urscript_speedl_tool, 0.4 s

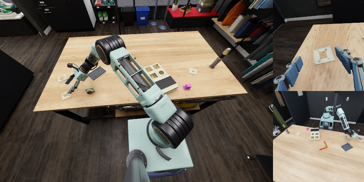R -516 585 375, -74 51 -44, -51 1 86, 87. Base. Camera 1428, 0 87 50, 100 0 0

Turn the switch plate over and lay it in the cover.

speedl(in_tool([-0.008, 0.015, 0.057, 0.00, 0.18, 0.00]), a=5)
rq_move(93)
set_base([0.000, 0.000, 0.000])
